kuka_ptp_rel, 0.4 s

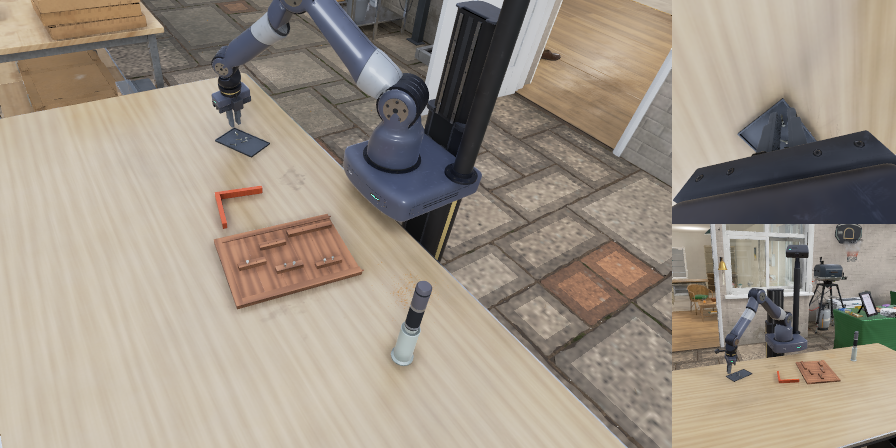R joints 57 59 72 -14 46 37, 328 -476 802, -11 -14 -98, -99 -9 12, 13. Torso joints 500. Base. Camera 844 817 1641, -44 -59 -68, -84 54 8

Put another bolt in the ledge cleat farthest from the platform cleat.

PTP_REL {A1 -3.85, A2 -1.34, A3 7.52, A4 -19.75, A5 -9.01, A6 20.94}
